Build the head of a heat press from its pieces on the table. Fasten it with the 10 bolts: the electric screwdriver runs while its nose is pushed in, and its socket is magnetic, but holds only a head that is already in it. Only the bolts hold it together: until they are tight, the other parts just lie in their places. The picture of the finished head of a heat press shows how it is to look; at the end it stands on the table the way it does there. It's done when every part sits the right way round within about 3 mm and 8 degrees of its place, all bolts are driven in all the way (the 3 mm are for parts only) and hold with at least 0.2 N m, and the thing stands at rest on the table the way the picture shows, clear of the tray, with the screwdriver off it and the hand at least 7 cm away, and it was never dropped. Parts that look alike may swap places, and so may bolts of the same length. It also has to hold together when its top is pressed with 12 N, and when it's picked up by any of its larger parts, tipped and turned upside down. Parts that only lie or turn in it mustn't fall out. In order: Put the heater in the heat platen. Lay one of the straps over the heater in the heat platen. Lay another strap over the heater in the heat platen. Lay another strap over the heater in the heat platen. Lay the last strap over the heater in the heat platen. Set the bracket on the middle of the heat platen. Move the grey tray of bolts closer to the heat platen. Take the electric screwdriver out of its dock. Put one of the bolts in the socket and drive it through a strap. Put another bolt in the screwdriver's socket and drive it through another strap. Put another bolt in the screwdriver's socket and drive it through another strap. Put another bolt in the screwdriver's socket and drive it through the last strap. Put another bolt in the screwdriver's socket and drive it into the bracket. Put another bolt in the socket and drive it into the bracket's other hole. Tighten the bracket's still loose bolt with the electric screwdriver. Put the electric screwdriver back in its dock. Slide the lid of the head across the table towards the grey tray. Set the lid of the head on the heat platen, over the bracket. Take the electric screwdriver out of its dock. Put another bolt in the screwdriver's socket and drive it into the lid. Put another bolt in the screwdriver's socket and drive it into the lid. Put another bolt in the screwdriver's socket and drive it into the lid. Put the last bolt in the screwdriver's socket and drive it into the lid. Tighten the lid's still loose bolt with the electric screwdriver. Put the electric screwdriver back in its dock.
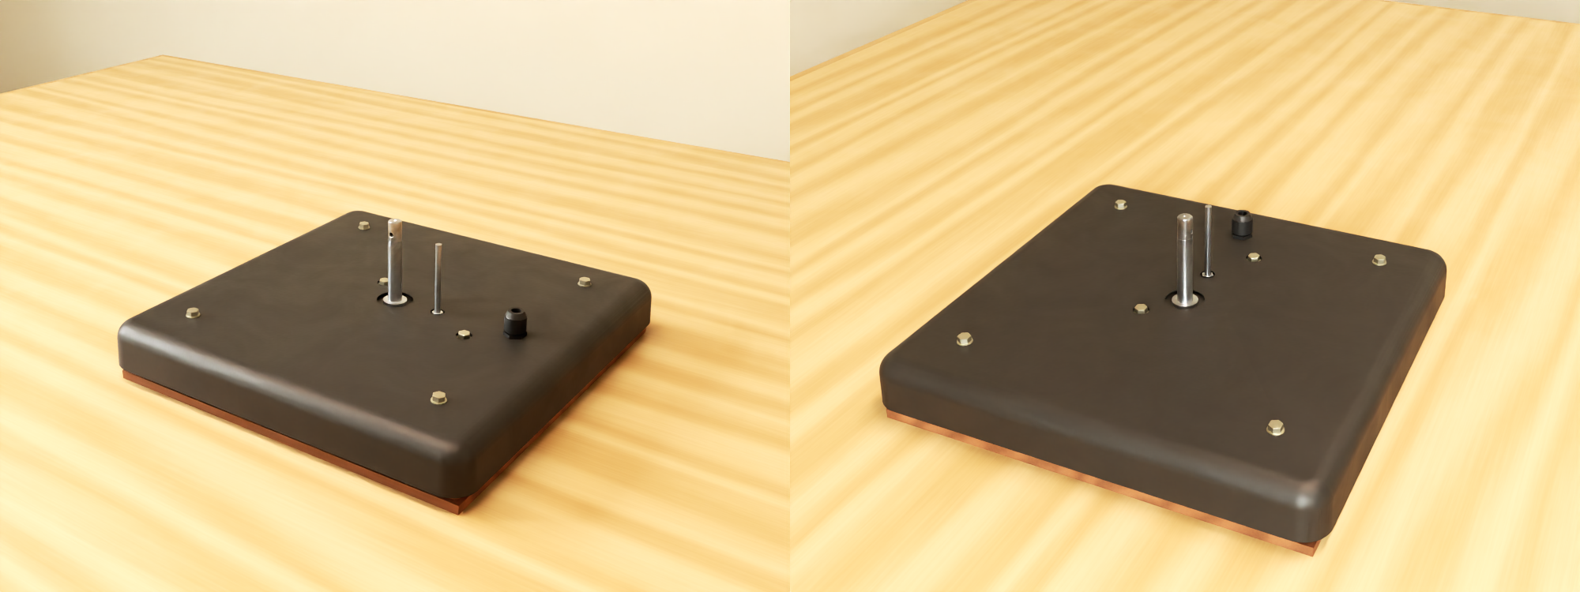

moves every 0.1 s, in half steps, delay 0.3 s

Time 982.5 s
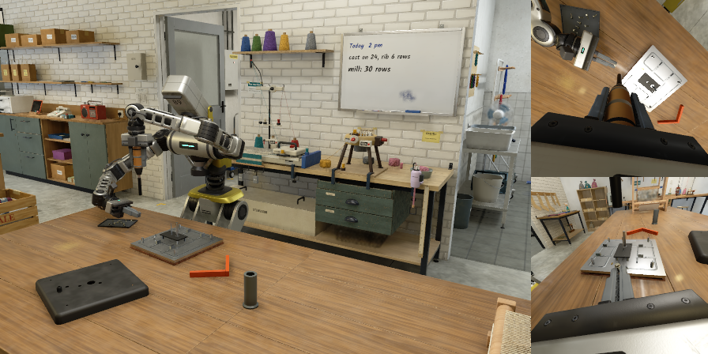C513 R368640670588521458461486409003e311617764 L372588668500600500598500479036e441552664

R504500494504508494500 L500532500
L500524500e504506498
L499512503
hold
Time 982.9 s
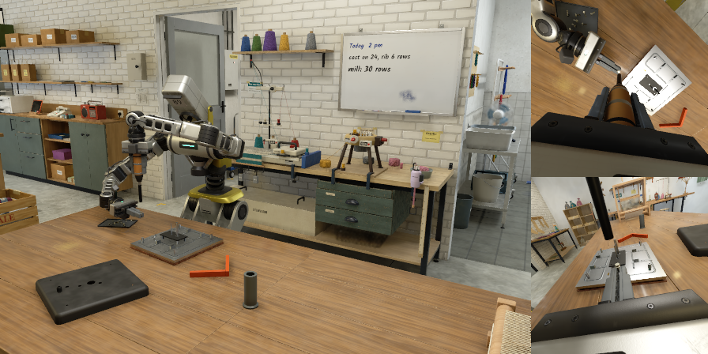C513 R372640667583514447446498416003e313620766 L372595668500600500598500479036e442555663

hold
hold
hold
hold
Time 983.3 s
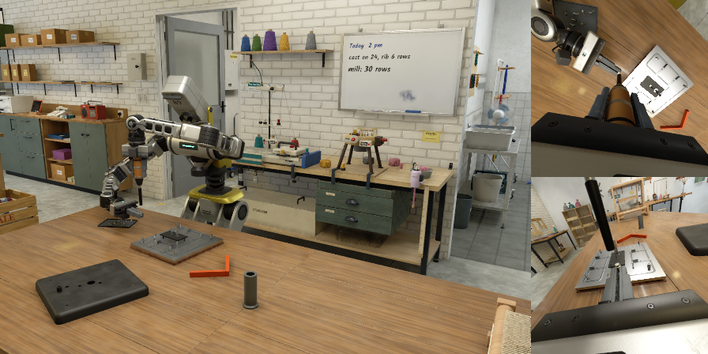C513 R372639666583514446445499416003e313621766 L372599668500600500598500479036e442556662

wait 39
L500500500
L499510498
L501520497
L501524497
L500522500
L498516501
R500498500 L498510501
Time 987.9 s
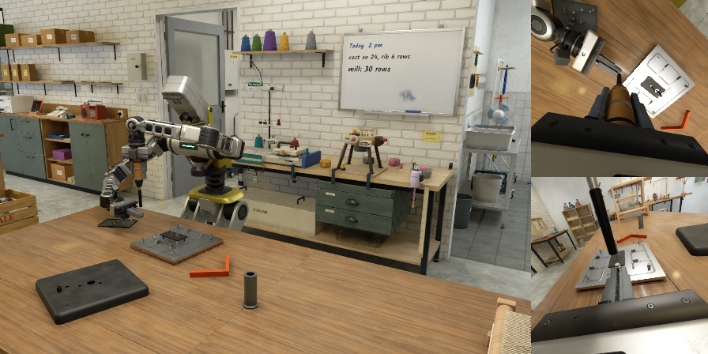C513 R372639666583514446445499416003e313621766 L372601667500600500598500479036e443557662

L500506500
L502504499
L500504500
L500506500
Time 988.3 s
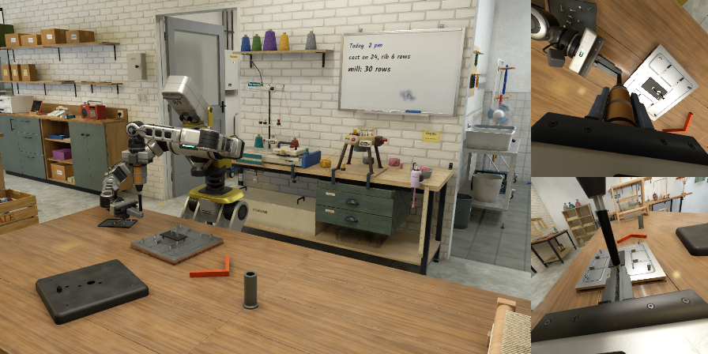C513 R372639666583514446445499416003e313621766 L371605667500600500598500479036e443560661

L500508500
L500508500
hold
hold
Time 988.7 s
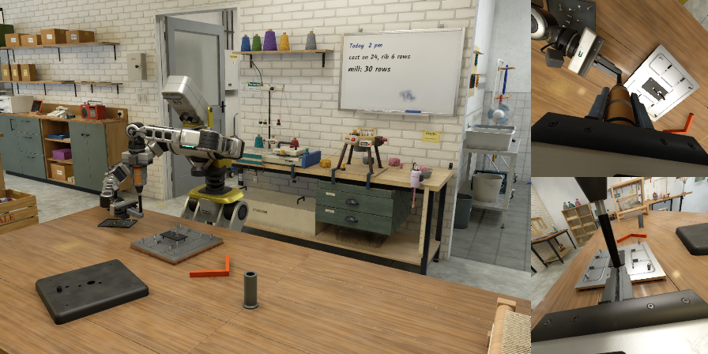C513 R372640666583514446445499416003e313621766 L371606667500600500598500479036e443560661

hold
hold
hold
hold
hold
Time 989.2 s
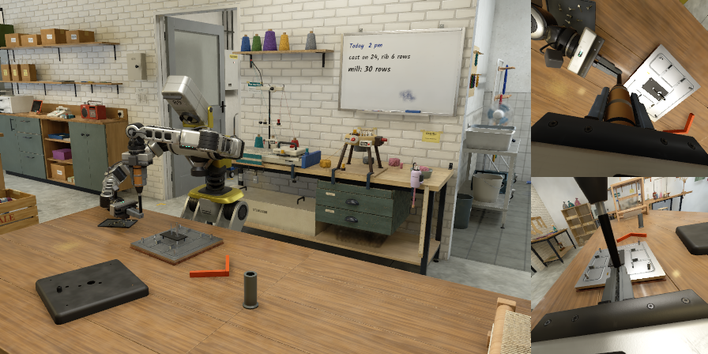C513 R372640666583515446445499416003e313621766 L371607667500600500598500479036e443560661

hold
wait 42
R501498502499500498515
R501498502499500498511 L501502502
R501502502500500500500 L501496502
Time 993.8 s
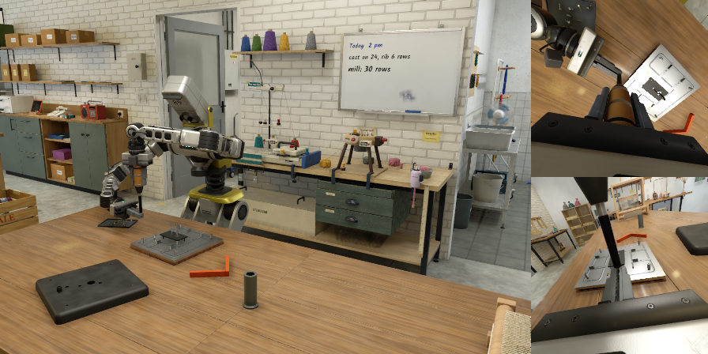C513 R372640666583514446445499416003e313621766 L371607667500600500598500479036e443560661

hold
L500492500
hold
L500492500
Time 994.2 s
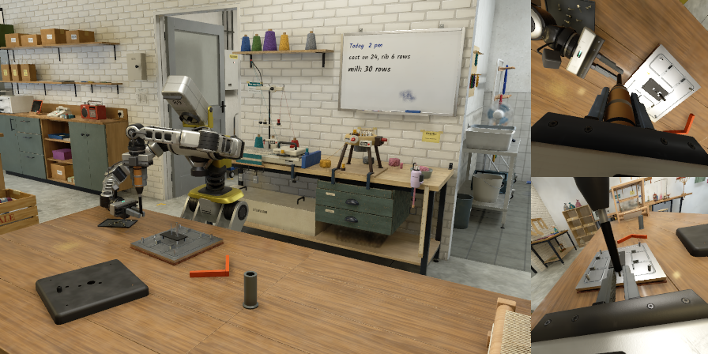C513 R372639666583513446445499416014e313621766 L372607667500600500598500479036e443561661

L500478500
R498500501 L502464499
R486498508 L517474479
R471496519499498503500 L535496456e537498490
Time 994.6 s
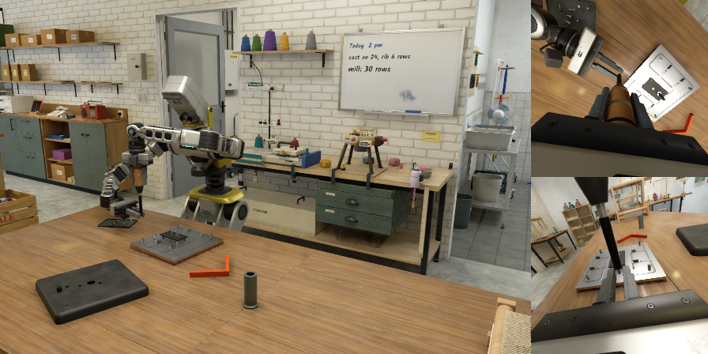C513 R372639666583514446445499416014e313621766 L372606667500600500598500479036e443560661

R466496528494490507500 L550516441
R467498534490482513500 L559524437
R477502532488478516500 L562530433
R487504525486474517500 L559528430
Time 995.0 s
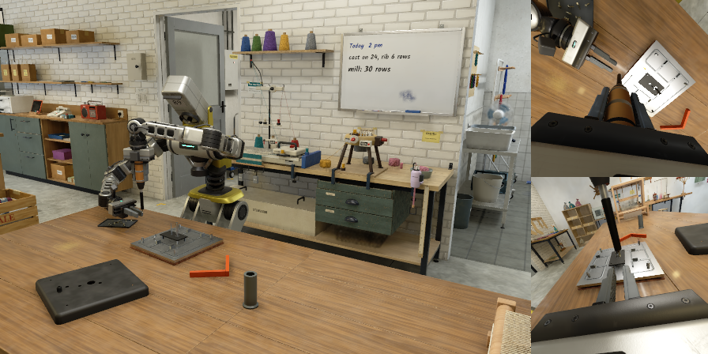C513 R369639668583514446446499416014e311620769 L375602663500600500598500479036e447559660

R494506520485472520500 L556528429e548516494
R494504520485472520500 L557528427
R492506521487474519500 L558526428
R492506521485474520500 L560526432
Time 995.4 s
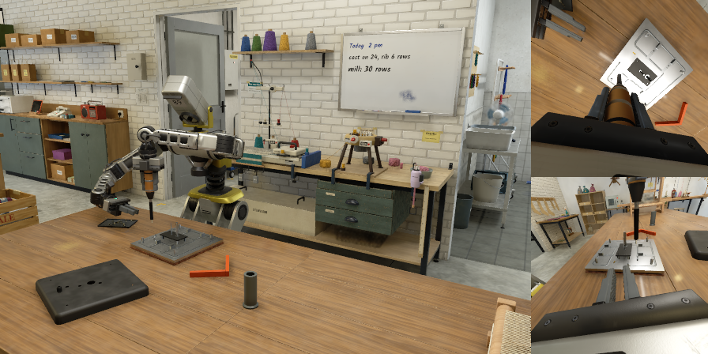C513 R364639675589520458461485409014e309617769 L389608648500600500598500479036e459564657

R493506523485474520500 L554528434
R490506522487474519500 L547528438e522510499
R490508522487472519500 L531530460
R492506521485472520500 L513530485
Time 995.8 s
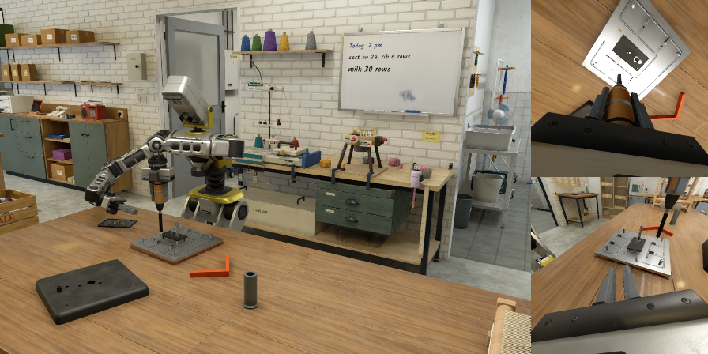C513 R362641680592530474483470406014e309614765 L402615632500600500598500479036e469568656

R490508522485474520500 L504520498
R489506520485474520500 L498504501
R489506520485474520500 L498498501
R489506520487474519500
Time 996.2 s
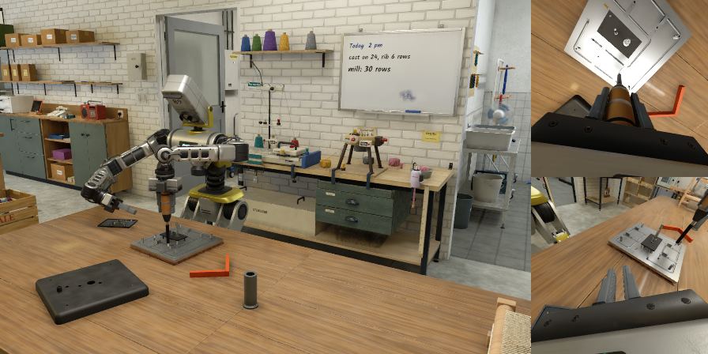C513 R360642685590542489508459409014e309610762 L409622623500600500598500479036e472571656

R489506520487474521500
R489506520486472522500
R488506518485472520500
R488506518487474519500
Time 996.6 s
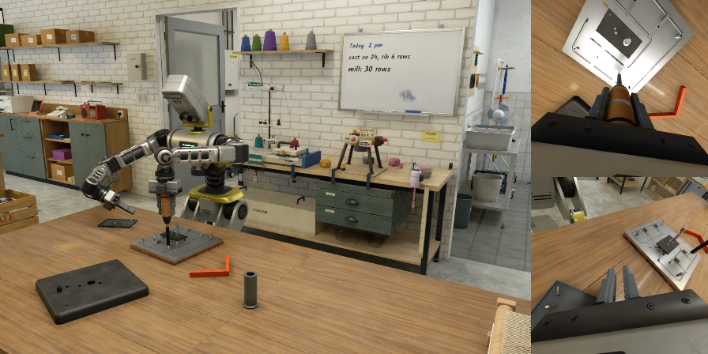C513 R357644689584554501532452418014e308607760 L409623623500600500598500479036e473571656

R488506518487474519500
R487504519485474520500
R487506519485474520500
R487506519485474520500
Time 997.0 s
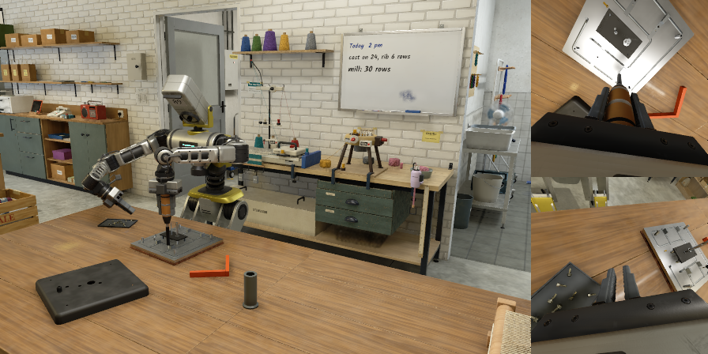C513 R355645693573568511556451433014e307604759 L409623623500600500598500479036e473571656

R487506519487474519500
R486506517487474519500
R486506517485474520500e490482507
R486504517485474520500
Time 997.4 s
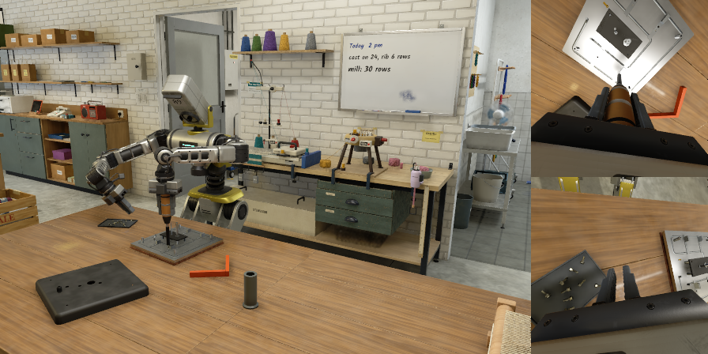C513 R352646697559579515575454452014e306601760 L409623623500600500598500479036e473571656

R486504517487474519500
R485504515487472519500
R484504514485472520500
R485504515485474520500
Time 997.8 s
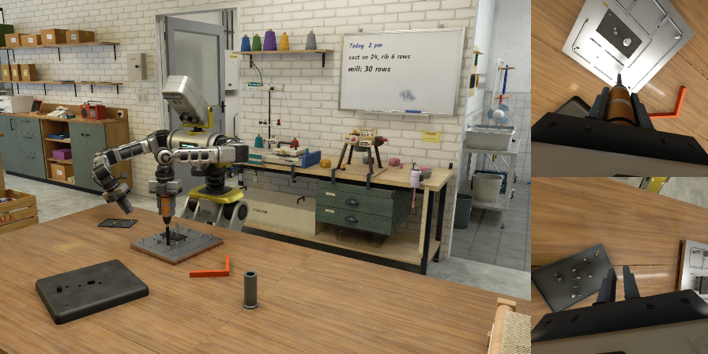C513 R349648701543589516589462474014e304598761 L409624623500600500598500479036e472572656

R487504515487474519500
R487504515487474519500
R484504514485474520500
R486504513485474520500
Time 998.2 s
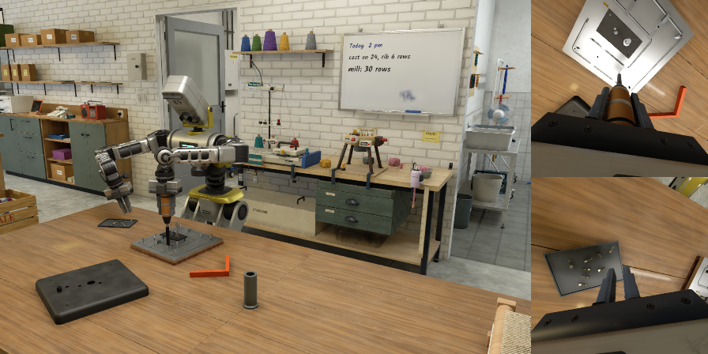C513 R346649705525596513597475497014e302596764 L409623623500600500598500479036e472572656

R488510512487476519500
R490520511488478516500
R492532508493486510500
R495536504
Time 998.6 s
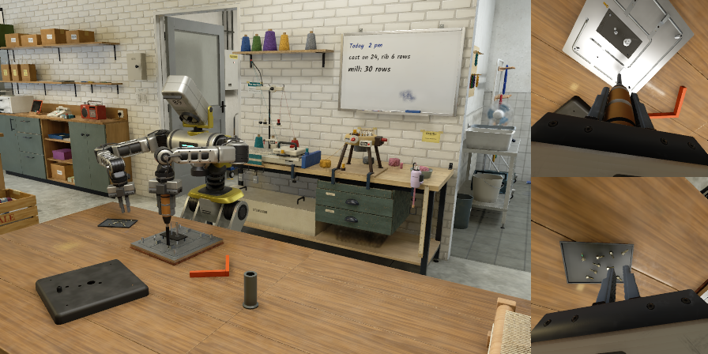C513 R342650708508600505598491519014e301594767 L409623623500600500598500479036e472572656

R498524501
R501508502
hold
hold
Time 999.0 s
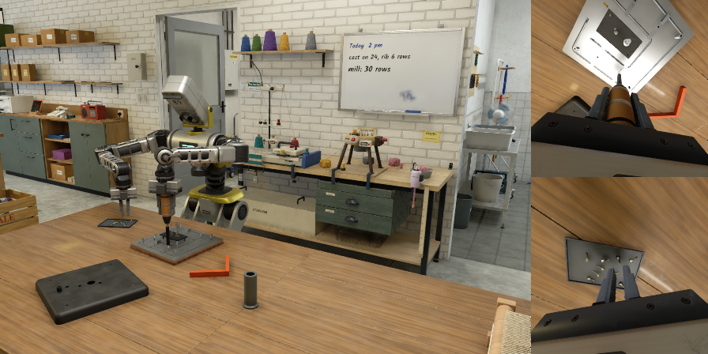C513 R341656709500600500596500530014e301596769 L409623623500600500598500479036e472572656

hold
hold
hold
hold
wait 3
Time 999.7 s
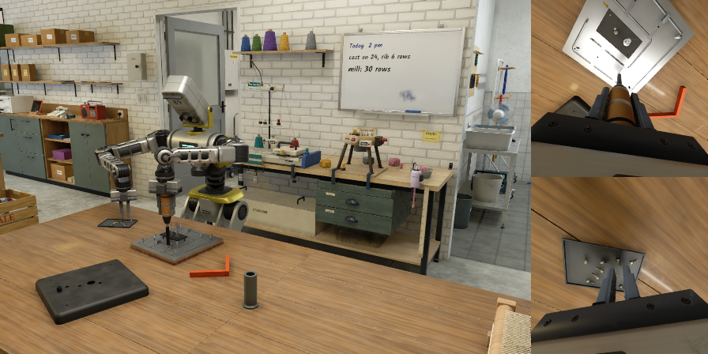C513 R341657709500600500596500530014e301596769 L409623623500600500598500479036e472572656

hold
hold
hold
hold
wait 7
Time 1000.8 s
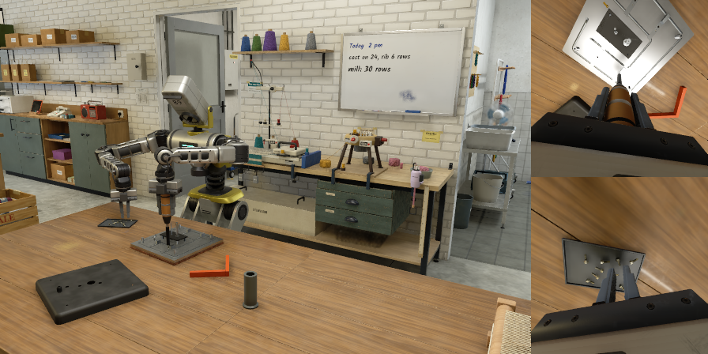C513 R341657709500600500596500529014e301596769 L409623623500600500598500479036e472572656

hold
hold
hold
hold
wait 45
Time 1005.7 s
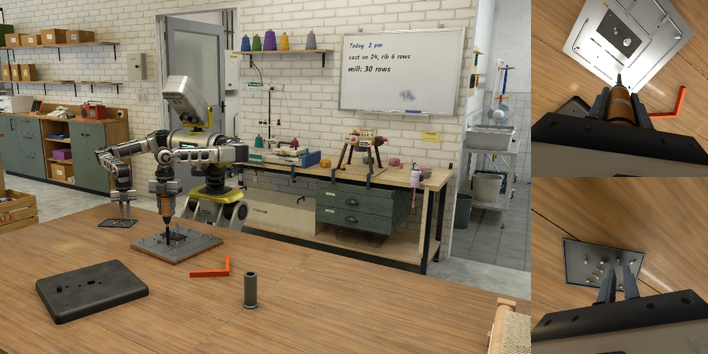C513 R341657709500600500596500529014e301596769 L409623623500600500598500479036e472572656

hold
hold
hold
hold
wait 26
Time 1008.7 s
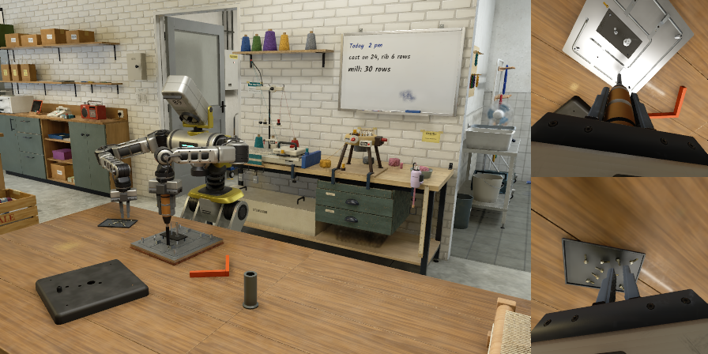C513 R341657709500600500596500529014e301596769 L409623623500600500598500479036e472572656

hold
hold
hold
hold
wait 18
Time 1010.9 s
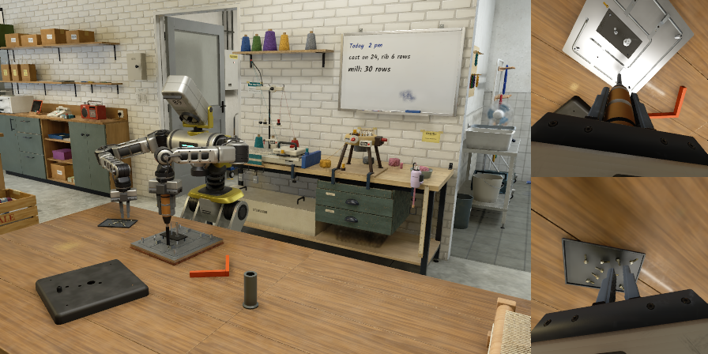C513 R341657709500600500596500529014e301596769 L409623623500600500598500479036e472572656

hold
hold
hold
hold
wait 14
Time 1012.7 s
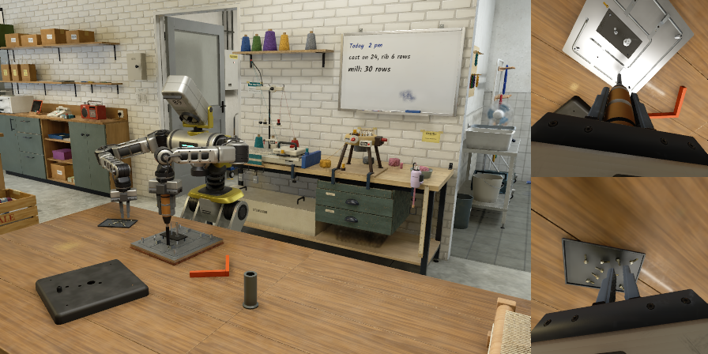C513 R341657709500600500596500529014e301596769 L409623623500600500598500479036e472572656

hold
hold
hold
hold
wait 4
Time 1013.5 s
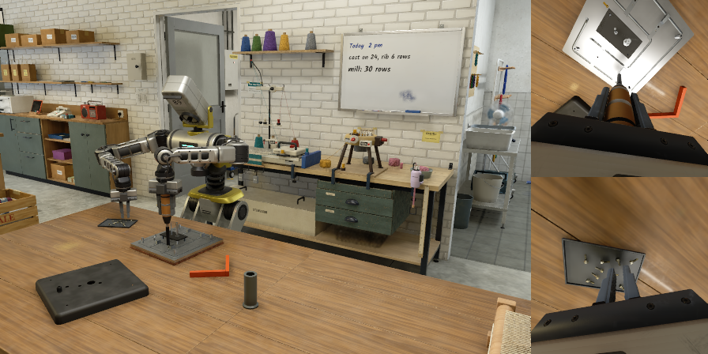C513 R341657709500600500596500529014e301596769 L409623623500600500598500479036e472572656

hold
hold
hold
hold
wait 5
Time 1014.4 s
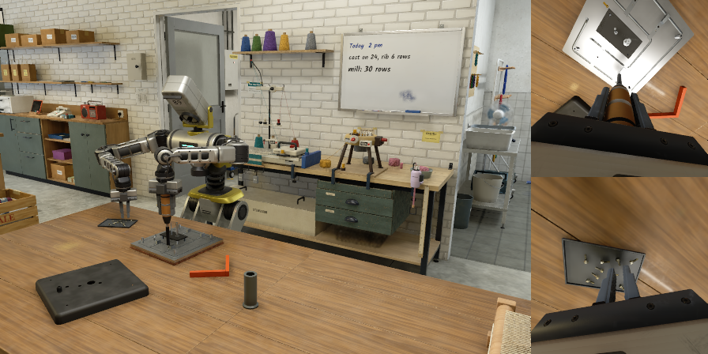C513 R341657709500600500596500529014e301596769 L409623623500600500598500479036e472572656

R500506500498500501496
R498518501 L500498500
R499526503500500500500 L500500500
R499526503 L502504499
R499520503e500502500 L502506499
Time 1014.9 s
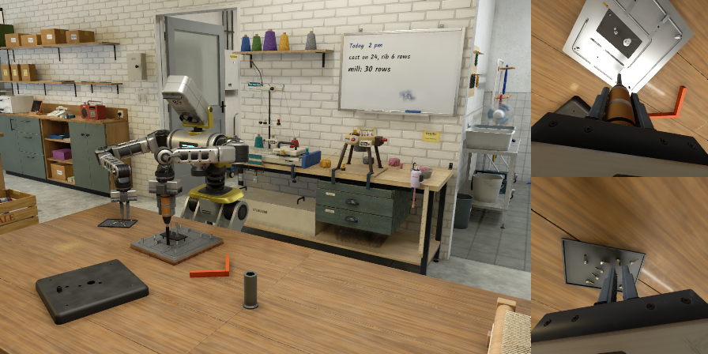C513 R341658709500600499596500530010e301597769 L409623623500600500598500479036e472572656

R500510500 L501504502
R500502500500500500490 L499502503
L497500499
hold
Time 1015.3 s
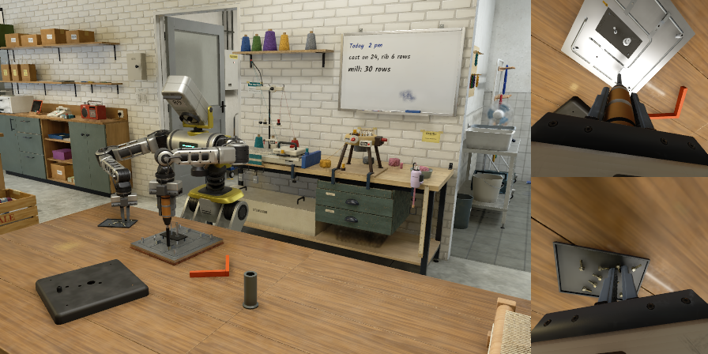C513 R340663710500600499596500530010e301598770 L409625623500600500598500479036e473572656

L501500497
L502498499
L503498501
L501498502
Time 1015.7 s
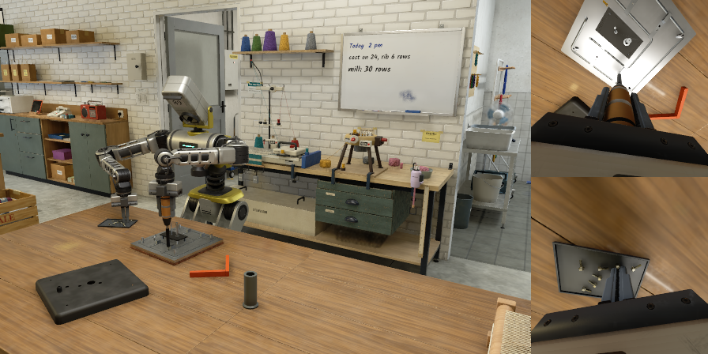C513 R341663710500600500596500530003e301598770 L409625623500600500598500479036e472573656

L499498503
hold
L499498503
L498498501502500499500
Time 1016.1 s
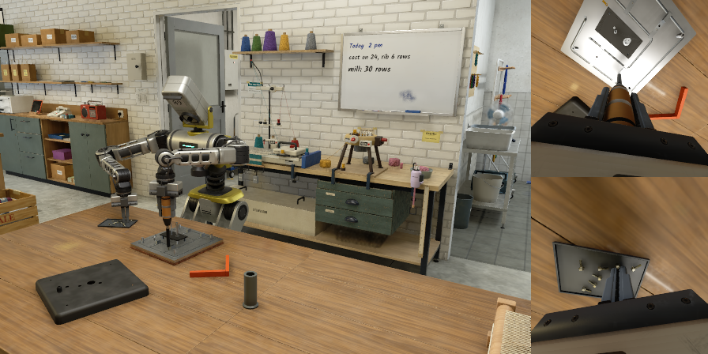C513 R341663710500600500596500530003e301598770 L409625623500600500598500479036e473573656

hold
L497498499
L499500498
L501500497
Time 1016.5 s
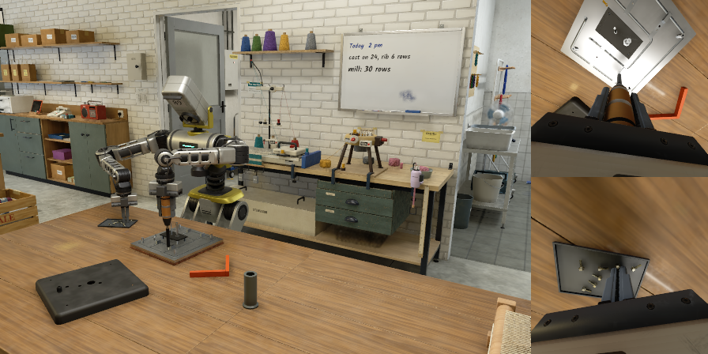C513 R341663710500600500596500530003e301598770 L409625623500600500598500479036e473573656

L502500499
hold
L501498502
hold
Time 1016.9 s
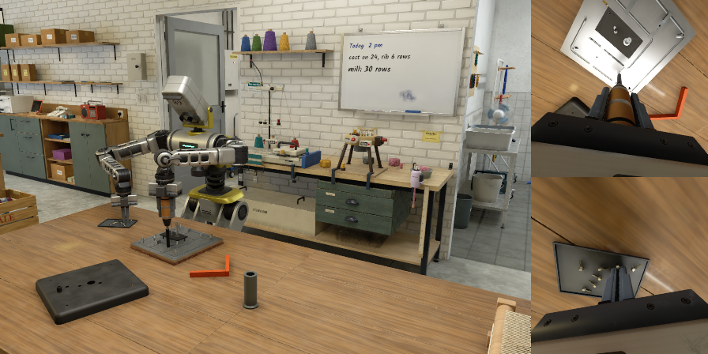C513 R341663710500600500596500530003e301598770 L409626622500600500598500479036e472573656

hold
L500498500
hold
hold
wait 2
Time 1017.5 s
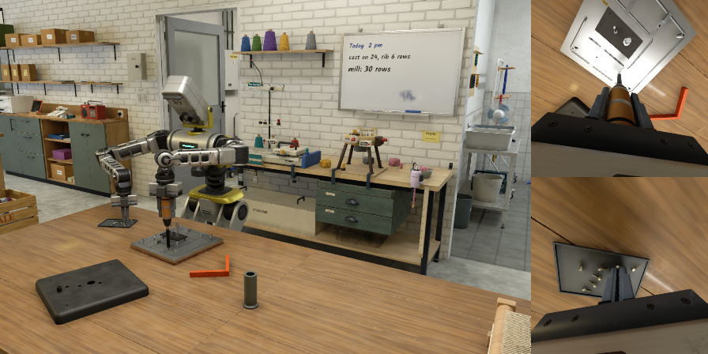C513 R341663710500600500596500530003e301598770 L409626622500600500598500479036e473573656

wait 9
R498498501
R497482499 L500502500
R499462498500502500500 L500504500
R505448496505506496500 L500506500
R508448494507512490500 L501506502
R513468490511520484500 L501508502e502496499
R518488486513524481500 L501510502
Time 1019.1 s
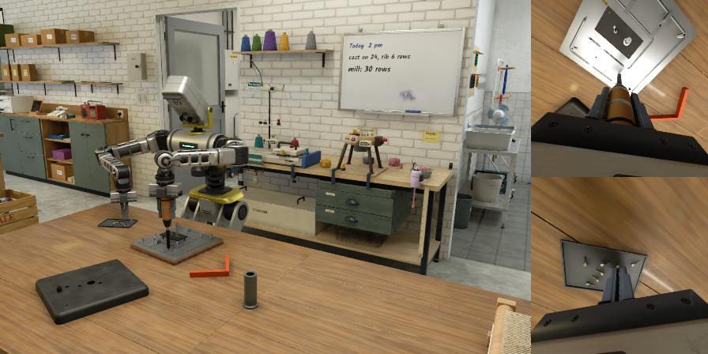C513 R340658710500600499596500529003e301596770 L409627622500600500598500479036e472573656

R519498483513526481500
R519500483513526481500
R516494482513526481500 L500508500
R517494484515526480500
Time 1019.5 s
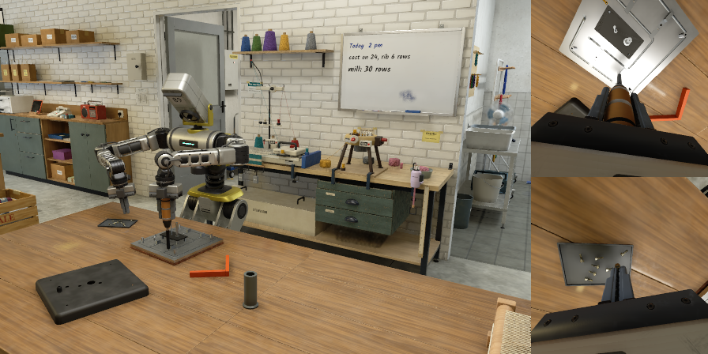C513 R344651707513599508598486513003e301593767 L409627623500600500598500479036e473573656

R517496484515526480500
R519496483513524481500
R519496483513526481500 L501508502
R518494481513526481500
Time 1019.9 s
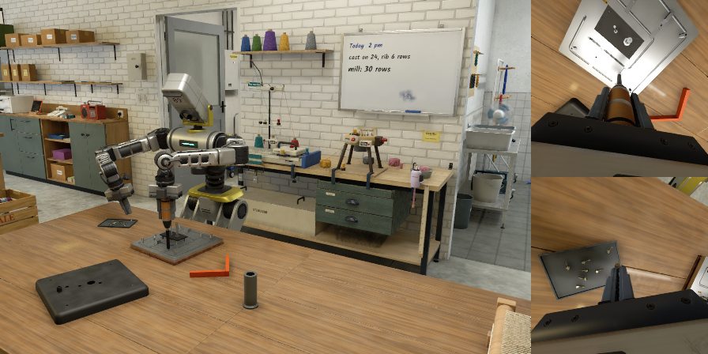C513 R347650703530594514595471490003e303596763 L409628622500600500598500479036e472573656

R518494481516526482500
R518494481516526482500
R517494479513526481500
R517494479513526481500 L501508502
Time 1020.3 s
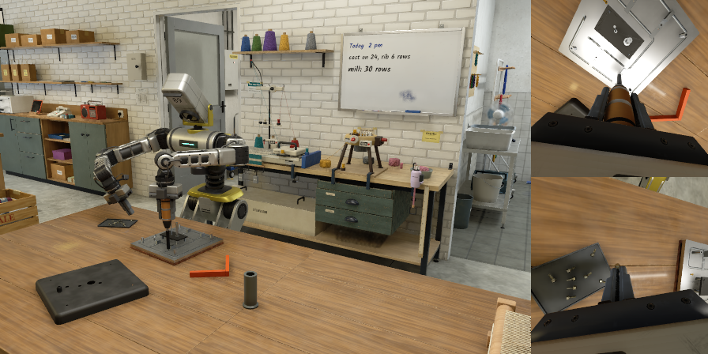C513 R351649700545588516587461471003e305598760 L409628623500600500598500479036e473573656

R517494479513526481500
R515494480513526481500 L503508501
R515494480513526481500
R514494478513526481500 L500508500
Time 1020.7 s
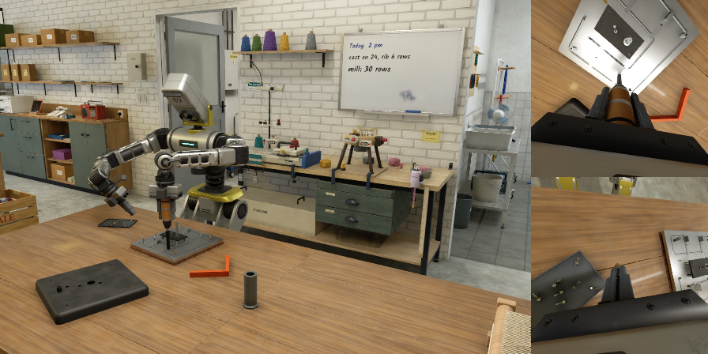C513 R356647695562577515571453447003e308601758 L409628623500600499598500479036e473573656

R516494477515526480500
R516494477515526480500 L501508502
R516494477513526481500
R516494477513526481500e497516503 L501508502
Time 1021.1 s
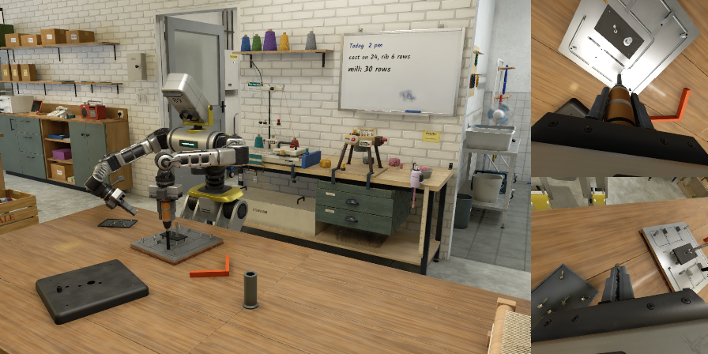C513 R359646691575565509551451430003e309605757 L409628622500600500598500479036e473573656

R514492478513526481500 Le498502501
R513492479513526481500 L500508500
R514490476513526481500
R513494475515526480500
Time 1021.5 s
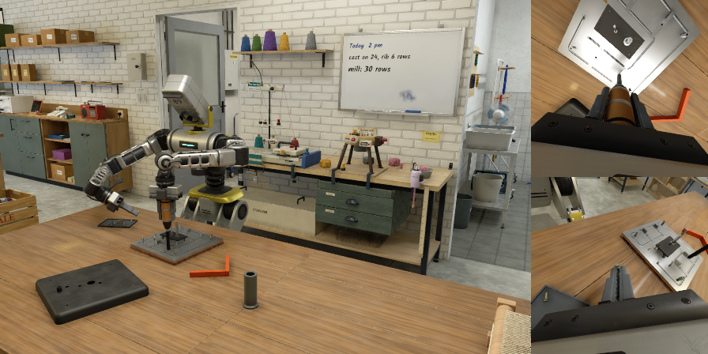C513 R363645686585553499528453416003e310608757 L409629623500600500598500479036e473574656

R514494476515526480500
R514494476513526481500
R513492475513526481500
R512494477513526481500
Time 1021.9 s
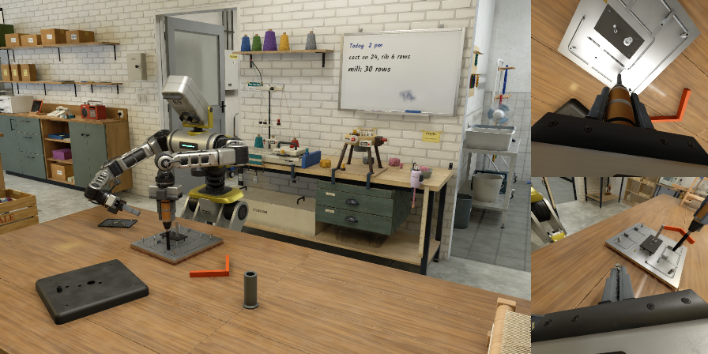C513 R366643680591540487504461408003e311612759 L409629622500600500598500480036e472573656

R512494477513526481500
R511494475515526480500
R511494475515526480500
R511494475513526481500
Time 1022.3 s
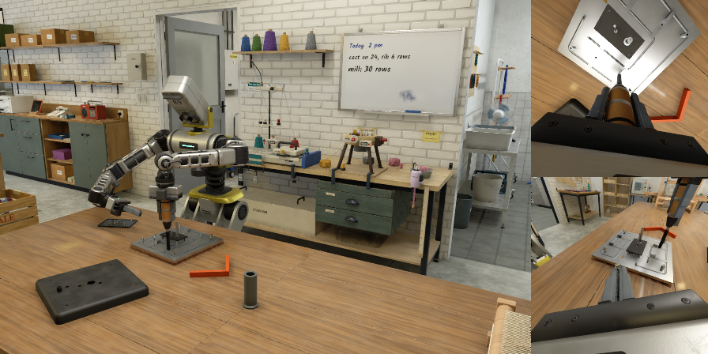C513 R368641675592529472480472406003e312616762 L409629622500600500598500480036e472573656

R510496478513526481500
R510496478513524481500
R506498480511520484500
R504498485509516490500
